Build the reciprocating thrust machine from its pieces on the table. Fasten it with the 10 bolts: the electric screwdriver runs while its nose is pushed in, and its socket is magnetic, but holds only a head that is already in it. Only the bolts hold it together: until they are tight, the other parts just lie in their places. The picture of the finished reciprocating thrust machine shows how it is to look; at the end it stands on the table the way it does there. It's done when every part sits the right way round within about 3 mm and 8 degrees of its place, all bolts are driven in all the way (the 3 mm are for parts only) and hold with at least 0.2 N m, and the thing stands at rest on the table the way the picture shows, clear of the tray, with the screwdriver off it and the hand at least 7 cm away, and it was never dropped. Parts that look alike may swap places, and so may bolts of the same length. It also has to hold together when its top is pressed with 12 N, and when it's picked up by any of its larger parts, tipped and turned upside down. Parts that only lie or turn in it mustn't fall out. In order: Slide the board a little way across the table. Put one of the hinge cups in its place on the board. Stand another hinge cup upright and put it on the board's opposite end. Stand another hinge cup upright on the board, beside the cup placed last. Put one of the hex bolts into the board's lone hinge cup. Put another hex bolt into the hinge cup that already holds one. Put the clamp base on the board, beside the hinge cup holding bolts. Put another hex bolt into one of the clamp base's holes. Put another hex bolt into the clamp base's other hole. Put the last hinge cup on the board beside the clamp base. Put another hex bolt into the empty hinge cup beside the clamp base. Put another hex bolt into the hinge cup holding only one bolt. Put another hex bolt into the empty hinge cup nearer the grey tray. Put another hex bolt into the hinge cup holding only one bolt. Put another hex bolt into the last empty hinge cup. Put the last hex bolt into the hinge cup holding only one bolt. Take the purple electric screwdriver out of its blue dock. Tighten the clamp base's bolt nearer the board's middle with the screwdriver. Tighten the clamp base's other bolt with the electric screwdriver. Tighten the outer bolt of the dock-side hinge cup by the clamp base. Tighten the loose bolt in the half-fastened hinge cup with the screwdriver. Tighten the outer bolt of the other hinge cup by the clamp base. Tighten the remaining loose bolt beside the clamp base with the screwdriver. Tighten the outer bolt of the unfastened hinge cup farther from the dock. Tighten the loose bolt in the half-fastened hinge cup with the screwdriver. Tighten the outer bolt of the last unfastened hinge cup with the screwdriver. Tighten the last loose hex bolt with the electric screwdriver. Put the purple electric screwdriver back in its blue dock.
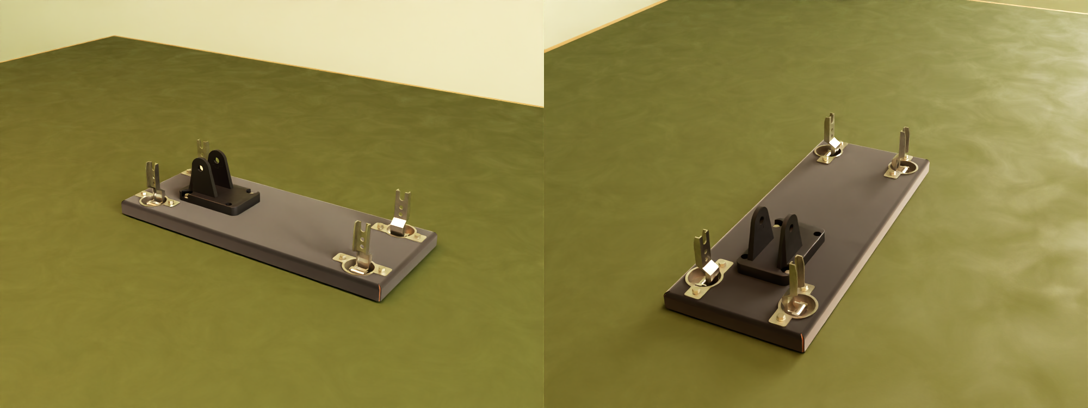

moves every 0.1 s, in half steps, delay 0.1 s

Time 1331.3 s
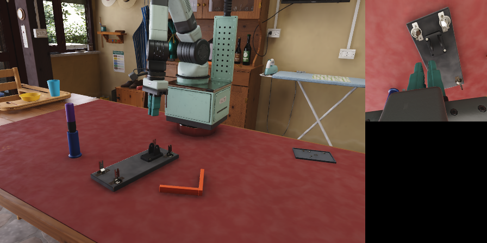C520 R474581492493600493560498420010e484450533

R496498499499542497500e501500498
R496500499499548497500
R496500499499550497500
R494498498497556497500e501502498
R495498496497560497500
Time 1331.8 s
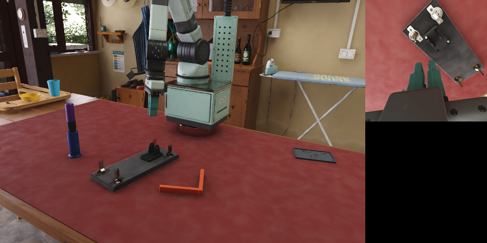C520 R473581492493600495527497404010e485450532

R495500496497564497500e501502496
R495500496497568497500
R494498498497570497500e501502496
R495498496497574497500
R495498496497576497500e501502496
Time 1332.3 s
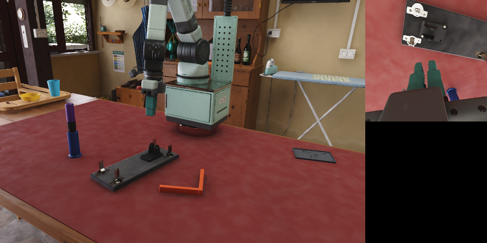C520 R471581491493600497460494408010e486451531

R495498496496578499500
R495498496496582499500e503500497
R498496495495582496500
R495498496495584496500e501502496
R496498494496586499500e504502495
